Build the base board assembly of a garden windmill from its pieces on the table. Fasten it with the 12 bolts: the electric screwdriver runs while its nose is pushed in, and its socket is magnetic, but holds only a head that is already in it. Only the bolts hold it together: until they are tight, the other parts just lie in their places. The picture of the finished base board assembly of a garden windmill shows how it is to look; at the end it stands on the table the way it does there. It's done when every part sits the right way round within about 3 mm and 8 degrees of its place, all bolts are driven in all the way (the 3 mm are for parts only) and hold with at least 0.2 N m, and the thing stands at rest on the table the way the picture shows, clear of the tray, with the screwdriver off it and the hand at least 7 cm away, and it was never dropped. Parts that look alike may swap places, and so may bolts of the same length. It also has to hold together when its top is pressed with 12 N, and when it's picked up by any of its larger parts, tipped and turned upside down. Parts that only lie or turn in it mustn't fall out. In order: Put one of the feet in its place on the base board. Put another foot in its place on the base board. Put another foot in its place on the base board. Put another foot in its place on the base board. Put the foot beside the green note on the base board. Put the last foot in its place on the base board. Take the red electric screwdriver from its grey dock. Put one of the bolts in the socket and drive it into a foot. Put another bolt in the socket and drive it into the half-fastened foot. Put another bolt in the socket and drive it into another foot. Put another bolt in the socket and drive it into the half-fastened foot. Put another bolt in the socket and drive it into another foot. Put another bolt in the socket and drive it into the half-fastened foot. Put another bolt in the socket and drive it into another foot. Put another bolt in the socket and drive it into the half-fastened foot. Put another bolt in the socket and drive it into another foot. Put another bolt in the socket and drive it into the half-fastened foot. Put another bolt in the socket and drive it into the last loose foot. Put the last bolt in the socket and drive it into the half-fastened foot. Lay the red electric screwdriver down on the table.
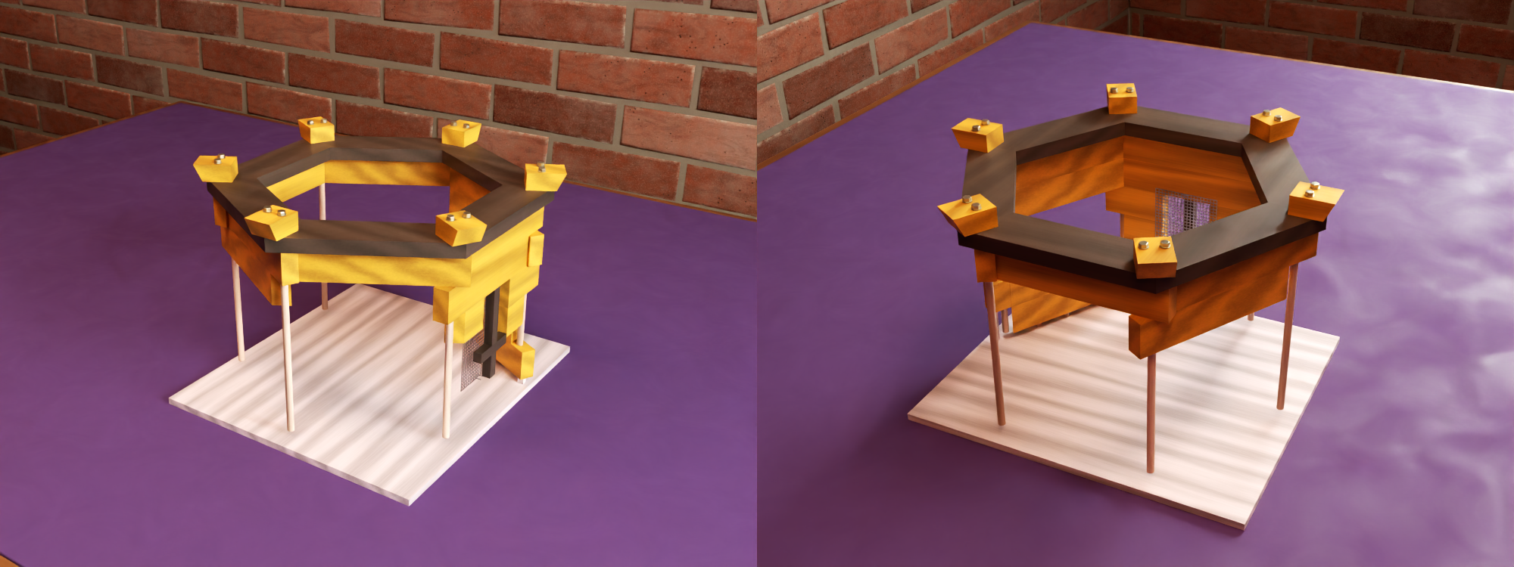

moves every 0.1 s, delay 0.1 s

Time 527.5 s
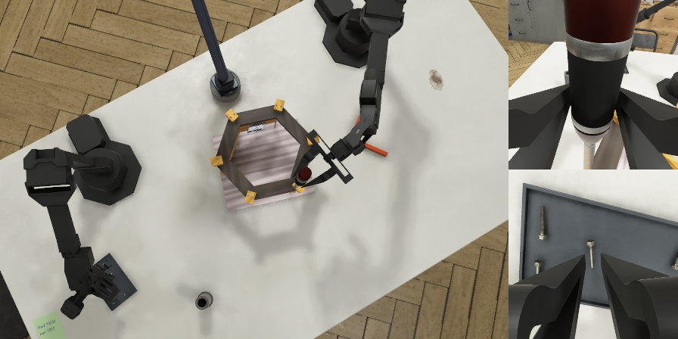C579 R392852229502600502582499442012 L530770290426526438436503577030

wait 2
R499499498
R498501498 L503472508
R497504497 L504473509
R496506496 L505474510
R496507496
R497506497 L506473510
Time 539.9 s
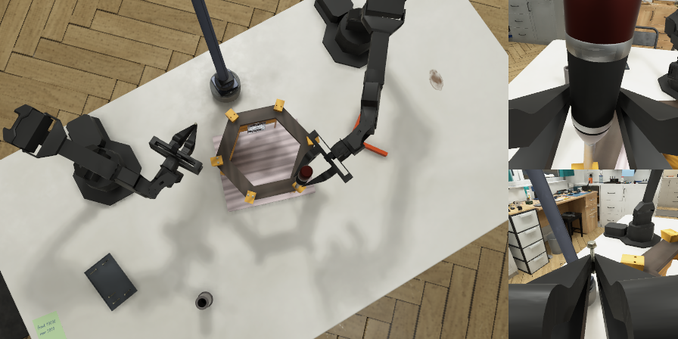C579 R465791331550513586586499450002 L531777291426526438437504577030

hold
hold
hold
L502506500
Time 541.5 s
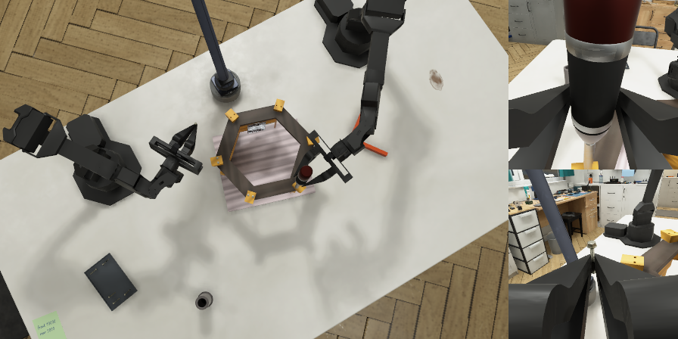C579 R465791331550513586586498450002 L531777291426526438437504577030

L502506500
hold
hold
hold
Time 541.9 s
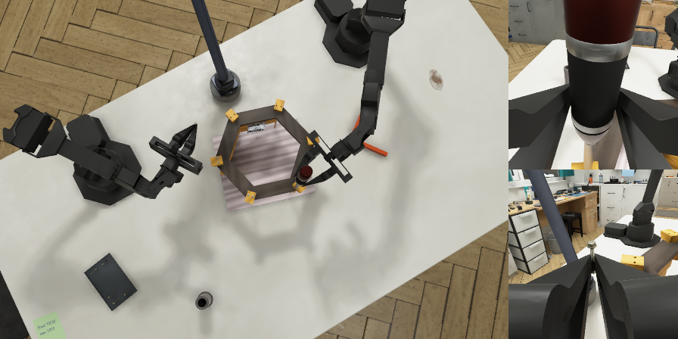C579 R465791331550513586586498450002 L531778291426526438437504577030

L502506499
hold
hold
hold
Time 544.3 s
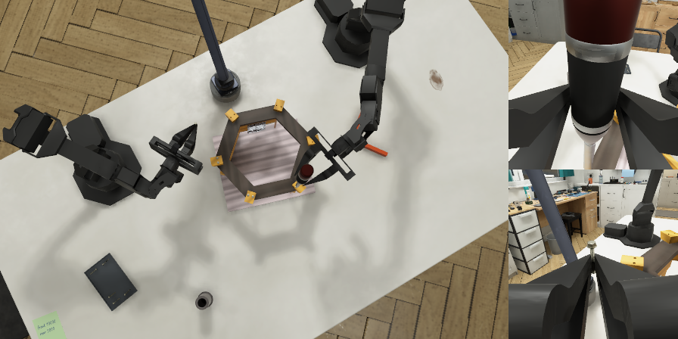C579 R465790331550513586586498450002 L531768291428527436435503576030

L501467509
hold
hold
hold
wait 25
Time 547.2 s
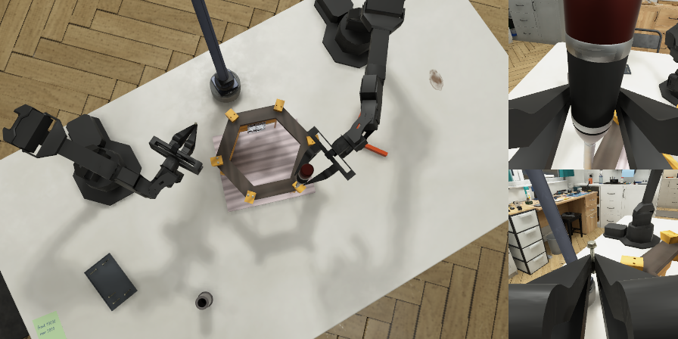C579 R465790331550513586586498450002 L531767291428526436435504576030

hold
hold
hold
hold
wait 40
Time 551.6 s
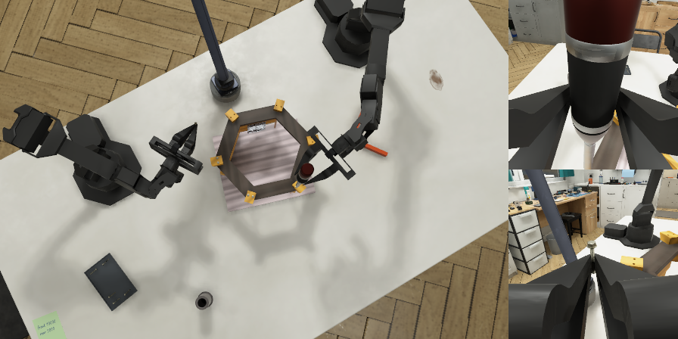C579 R465790331550513586586498450002 L531767291427526436435504576030

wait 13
R501493503500506497500 L496471507495501502500
R503494506500516496500 L488471505497502502500
R502495507500526497500 L474467507497505501500
R500497504501531498500 L457466511498508501500
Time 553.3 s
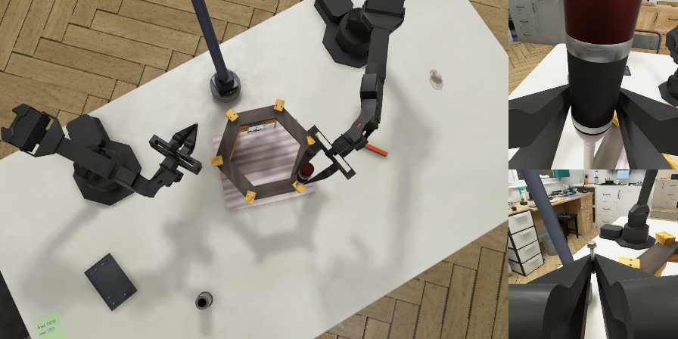C579 R465790332555512583583497445002 L530765291427526436435504576030

R497499498502530499500 L443468516498510500500
R496500494503524499500 L434466522497511501500
R496500494503516500500 L432466527497511501500
L433468530497511501500
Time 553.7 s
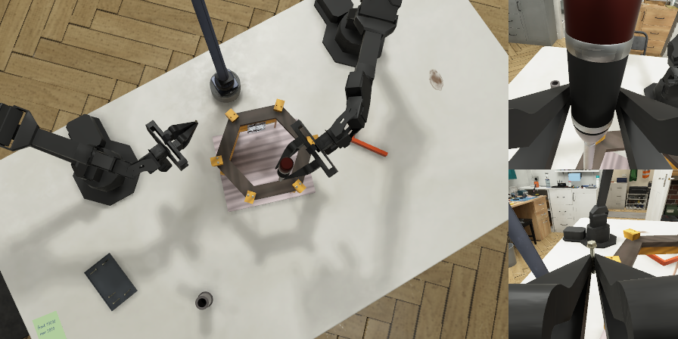C579 R465790332578511561562496422002 L515759294422527443442503581030

L437470532497510501500
L439473534497510501500
L441475535497509502500
L441477537497509502500
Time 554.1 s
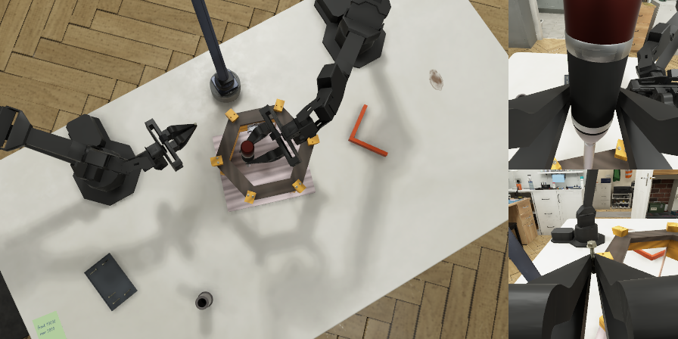C579 R465791331582511556556498417002 L494754303416528453451502587030

L443478539497508503500
L446478541497507503500
L455476545496506504500
L465472547495505505500
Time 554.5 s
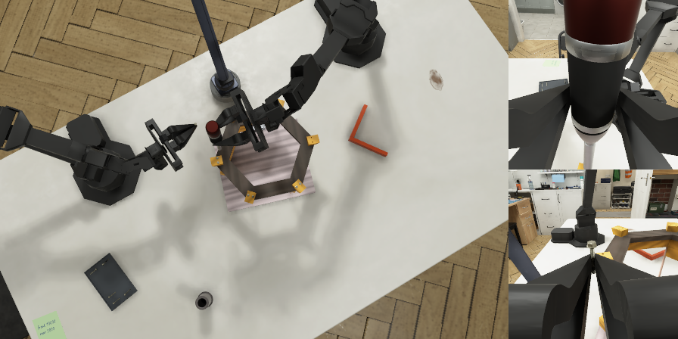C579 R465791331582511556556498417002 L475753315412528461460502592030

L477473542
L489474535496502505500
L499470527
L505471519
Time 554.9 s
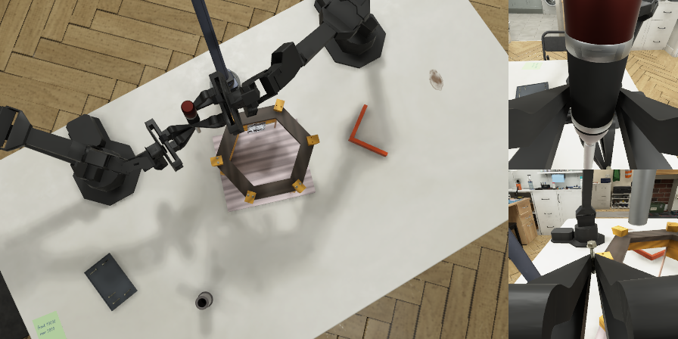C579 R465791331582511556556498417002 L463754326410528466465502594030

L506471514
L507471513
L506470513
L506470513
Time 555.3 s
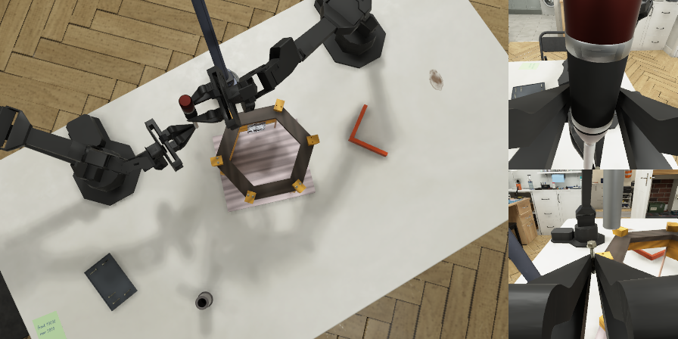C579 R465791331582511556556498417002 L462755329410527466465502594030

L506469512
hold
hold
hold
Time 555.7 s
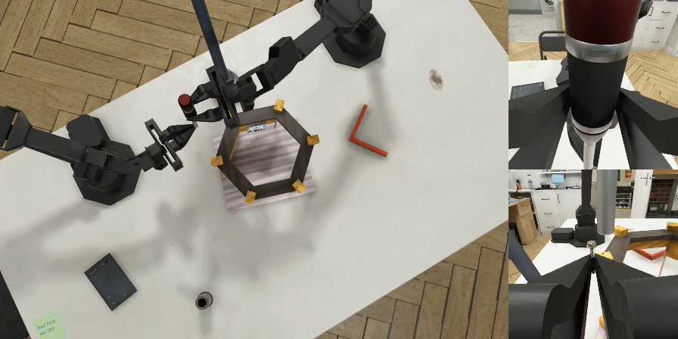C579 R464791331582511556556498417002 L461756329410527466465502594030

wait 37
L507469511
L507470513
L506471514
L506471515
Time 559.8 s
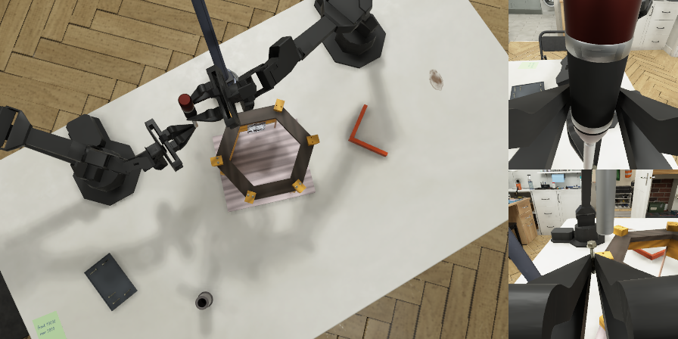C579 R464791331582511556556498417002 L461756330410527465465502594030

L506470514
L506471513
L507472511
L507472510
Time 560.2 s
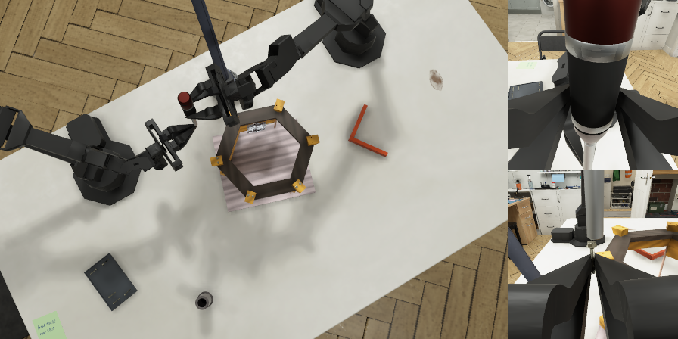C579 R464791331582511556556498417002 L461757331410527466465502594030

L508472509
L508471509
L507471509
L507472509
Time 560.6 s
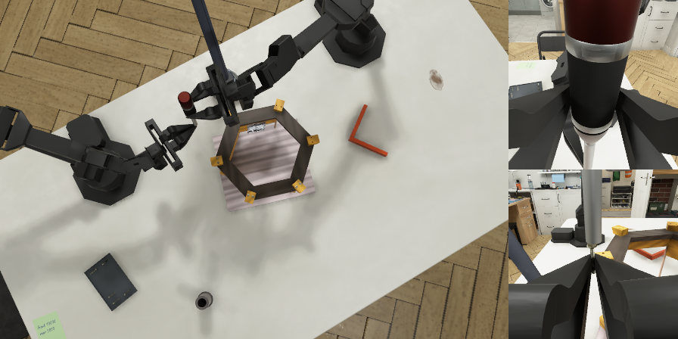C579 R464791331582511556556498417002 L461758331410527466465503594030

L506472509
L505472510
L505473510
hold
L506473510
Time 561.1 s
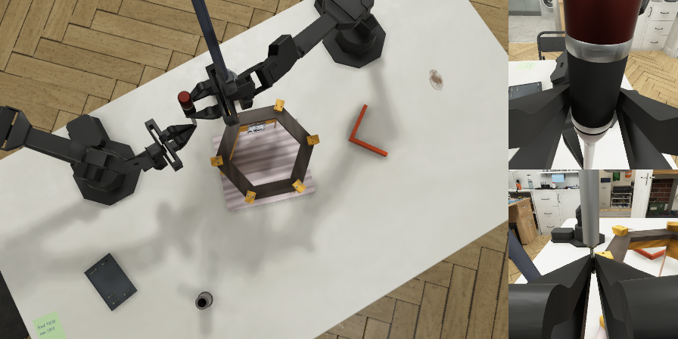C579 R464791331582511556556498417002 L461758331410527465465503594030

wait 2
L506473510
L506474510
L507475510
L507476510
L507475509
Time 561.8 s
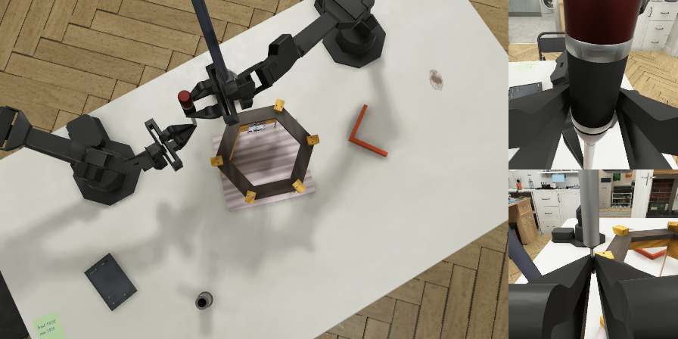C579 R464791331582511556557498418002 L461759332410526465465503594030

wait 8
L507475508
hold
hold
hold
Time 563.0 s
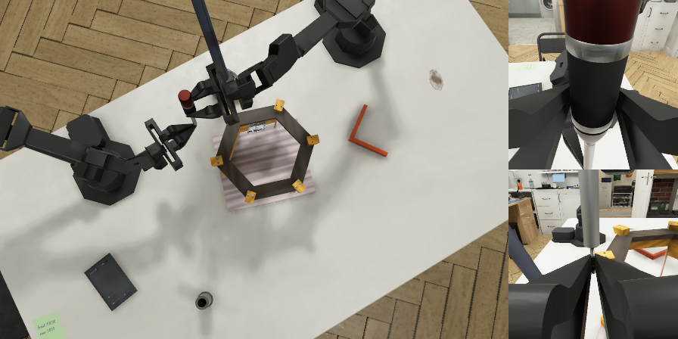C579 R464791332582511556557498418002 L461759332410526465465504594030

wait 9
R500494499500501498515
R500495499501501498514 L507473509497500505500
R499495500 L508469510496500505500
R499496501501500499500 L508466510
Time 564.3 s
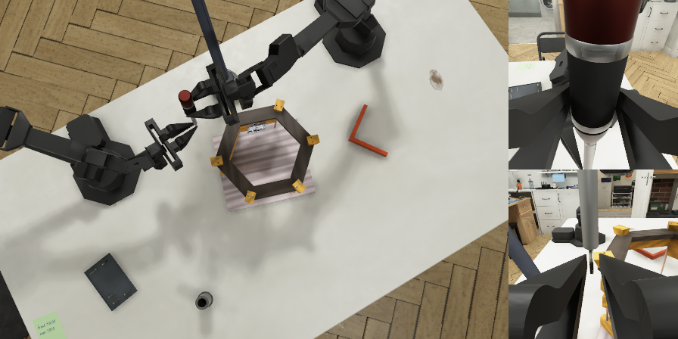C579 R464791331582511556556498417014 L461759332410526465465503594030

hold
R496496499
R492496497
R490496495
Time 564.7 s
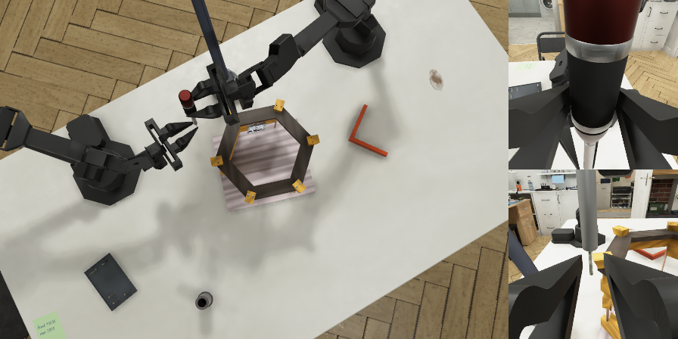C579 R464791331582511556556499417016 L461759332410526465465503594030

R490496494499500499495
R489497493498500498500
R486497489496500498496
R489499479486499495497
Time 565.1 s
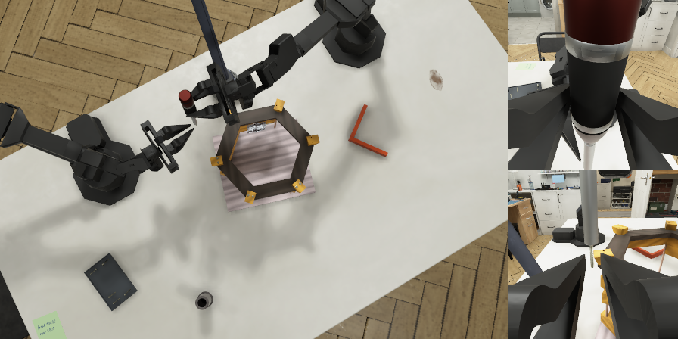C579 R461790330582511556556498417011 L461759332410526465465504594030

R494503467473499492503
R501508459461498490500
R505511454454496489500
R507516453452494491500
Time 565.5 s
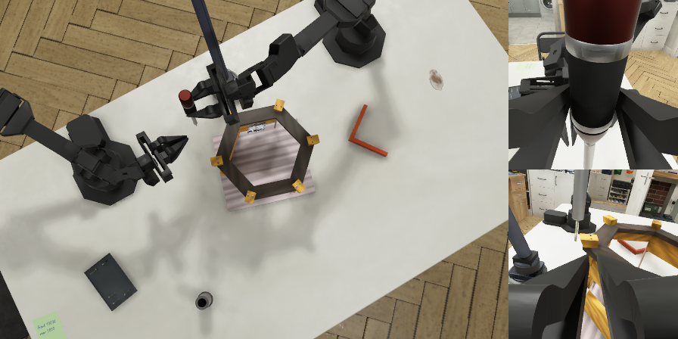C579 R459793321583519553556474421006 L461759332410526465465504594030

R507520451452492493500
R506522448452490495500
R503523445452487496500
R498523442453485497500
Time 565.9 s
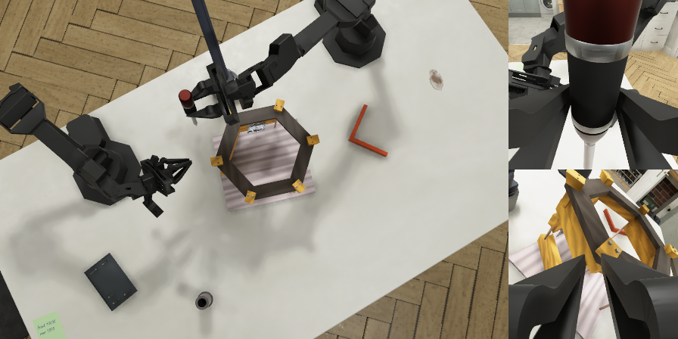C579 R460800306581539544558434452012 L461759332410526465465504594030

R493523441454483499500
R490523439455481501500
R488524436456478502500
R485524433457476504500
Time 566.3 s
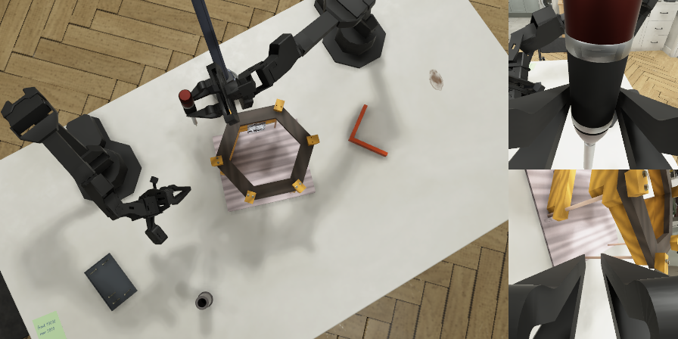C579 R458810288574559533561421504012 L461759332410526465465504594030

R480524430459475505500
R475523432461473507500
R470522435464472508500
R466521438466471509500
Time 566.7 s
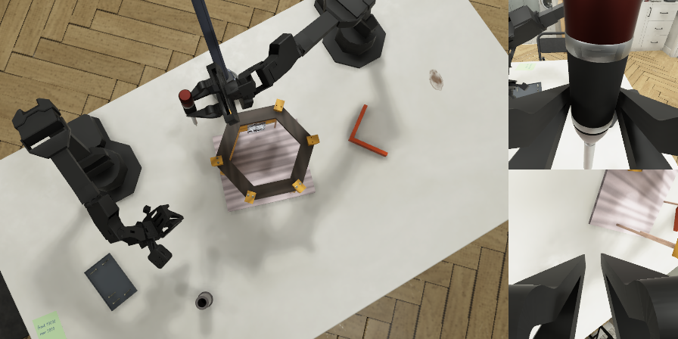C579 R452819268562575522555438556012 L461759332410526465465504594030

R463521439469470510500
R460521440472469511500
R458520441474468513500
R455518444477467513500
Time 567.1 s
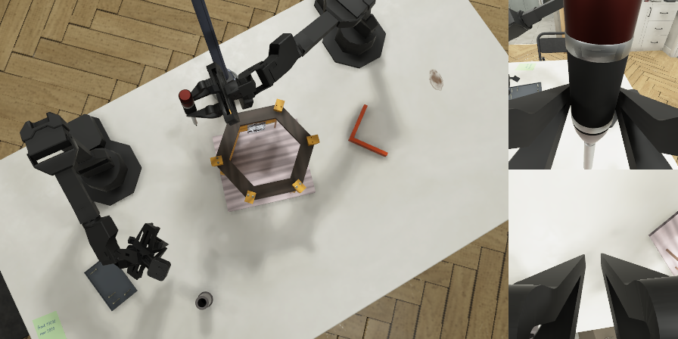C579 R440827250547587513534469589012 L461759332410526465465504594030

R453517446479467514500
R451518448482467514500 L509464508496501504500
R450519451484466514500 L512460506497503503500
R448519454486466514500 L525465513498509501500
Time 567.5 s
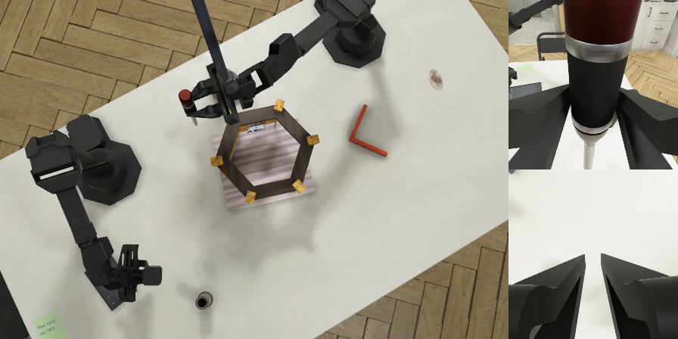C579 R425835234529596507498493600012 L461759333410526466465504594030

R447518457488467514500 L542480521498516500500
R450517461491471513500 L552492527498518501500
R455516466493475512500 L553494529498516505500
R464514473495481509500 L542495526499510507500
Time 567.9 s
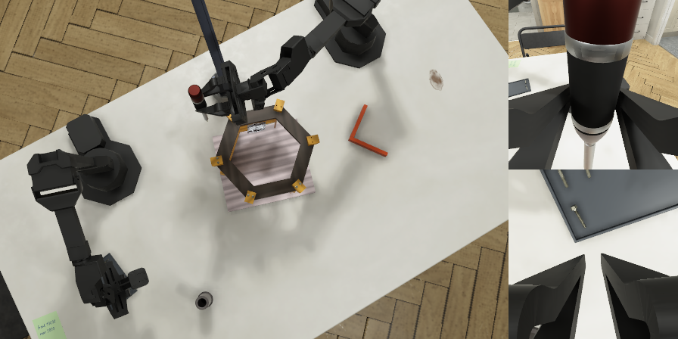C579 R409843222512599503460502592012 L469760336407531479480505598030

R473511480496486507500 L529497521499506506500
R482509487497491504500 L520494516
R488507493498495502500 L515490511
R492506496 L513486508
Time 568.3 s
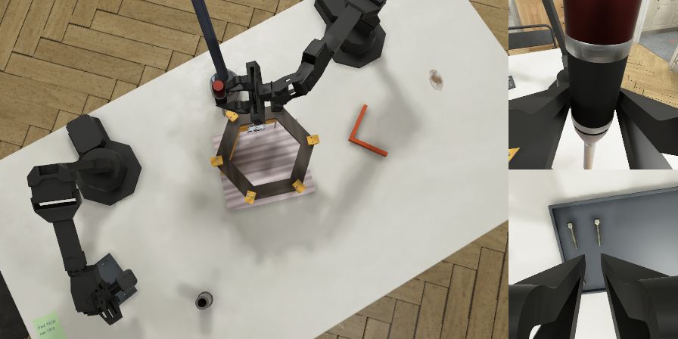C579 R398849217503600502444499583012 L479766341405529488489504599030

R494505498499499501500 L511483507
R496505500 L510482507
R497504500 L509481507
R498503499 L507480507
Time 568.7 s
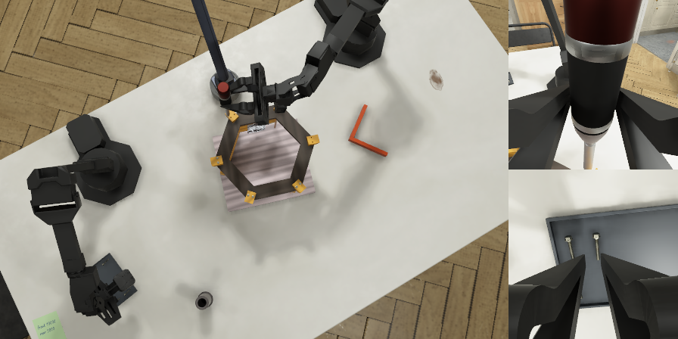C579 R397851216501600502442499581012 L482769341405529488489503599030

hold
hold
hold
hold
